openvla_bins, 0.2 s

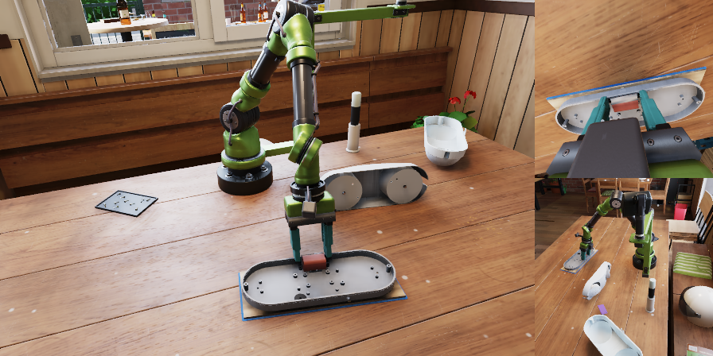R 94 155 766, 10 95 30, 99 -12 7, 55. Camera 556, -5 -87 -49

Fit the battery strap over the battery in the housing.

128 128 128 128 128 128 140
